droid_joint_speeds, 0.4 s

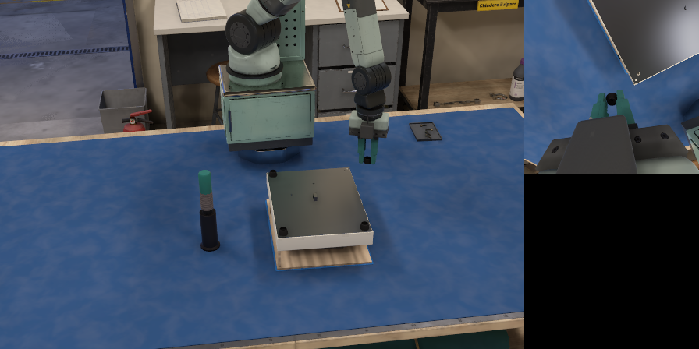R joints -46 39 -7 123 13 18 50, 304 228 121, 2 1 -100, -37 -93 -1, 20. Camera 1823 -196 1024, -85 8 -52, 11 99 -3

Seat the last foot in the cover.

[0.26, -0.20, -0.05, 0.23, 0.03, -0.02, -0.09, 0.83]
